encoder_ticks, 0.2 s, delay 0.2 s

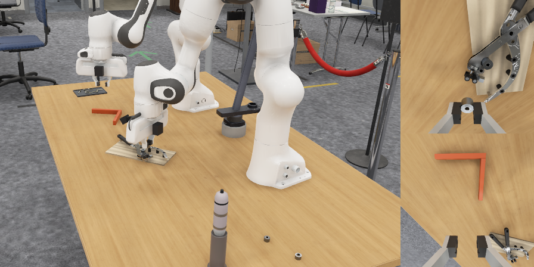R joints 10 -6 2 152 1 34 -51, 472 -270 939, 0 0 -100, -89 45 0, 25. L joints 15 9 15 153 -9 18 -15, 417 145 846, 0 0 -100, -79 -61 0, 15. Camera 856 1509 1522, -39 -83 -41, -91 41 4
2159,1982,2076,3774,2056,2434,1463,25,2215,2156,2217,3786,1950,2256,1876,15

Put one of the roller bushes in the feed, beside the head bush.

2129,1965,2046,3768,2044,2459,1445,25,2294,2189,2252,3740,1914,2274,1945,0
